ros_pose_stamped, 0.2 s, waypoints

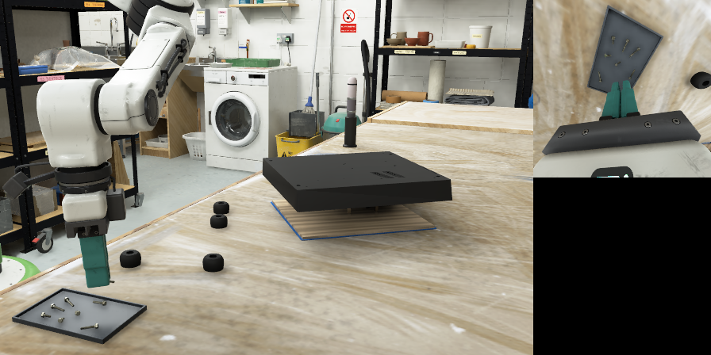R 739 -318 57, 4 2 -100, -63 78 -1, 6. Base. Camera 1252 -825 375, -44 86 -26, 89 45 0
pose: {position: {x: 0.7390, y: -0.3178, z: 0.0573}, orientation: {x: -0.333, y: 0.942, z: 0.004, w: 0.025}}
gripper: {position: 0.0061}
base: {forward: 0.0000, left: 0.0000, turn_left: 0.000}

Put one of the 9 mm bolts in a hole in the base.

pose: {position: {x: 0.7505, y: -0.2773, z: 0.0939}, orientation: {x: -0.242, y: 0.970, z: 0.004, w: 0.007}}
gripper: {position: 0.0003}
